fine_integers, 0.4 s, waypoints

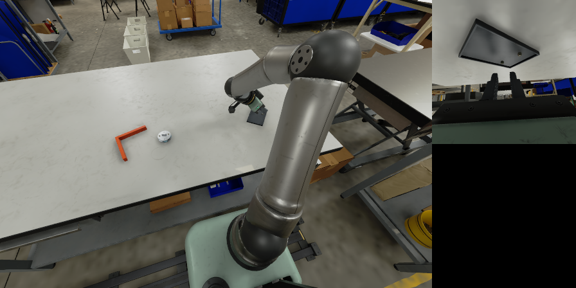R 522 -236 43, 7 -74 -67, 100 9 1, 22. Base. Camera 4 131 548, 58 -15 -80, -25 -97 0
52247,-23599,4308,16379,17929,-7171,2198,0,0,0

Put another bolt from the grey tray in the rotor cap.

52101,-23614,3286,16375,17927,-7171,626,5,25,0
